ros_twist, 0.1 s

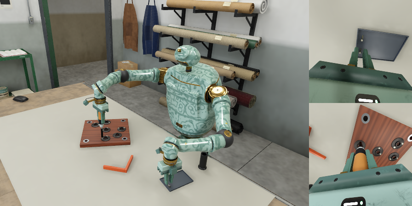R 653 -202 162, 1 0 -100, 0 -100 0, 31. L 588 335 33, -1 0 -100, -96 27 1, 15. Base. Camera 1249 939 863, -61 -68 -42, -75 66 4

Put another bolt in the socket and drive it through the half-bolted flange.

right_twist: {linear: {x: 0.000, y: 0.000, z: 0.000}, angular: {x: 0.00, y: 0.00, z: 0.00}}
right_gripper: {position: 0.000}
left_twist: {linear: {x: 0.001, y: -0.002, z: -0.003}, angular: {x: 0.00, y: 0.00, z: 0.00}}
left_gripper: {position: 0.015}
cmd_vel: {linear: {x: 0.000, y: 0.000}, angular: {z: 0.00}}
